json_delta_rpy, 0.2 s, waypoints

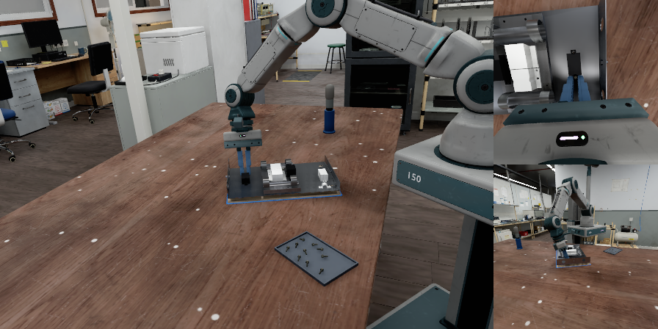R 365 -491 32, 16 28 -95, 86 -51 0, 8. Base. Camera 864 394 497, -45 -80 -40, -85 52 -7

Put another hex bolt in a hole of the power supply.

{"arm": {"position": {"x": 0.0, "y": -0.1, "z": 0.8}, "grip": 0.10}}
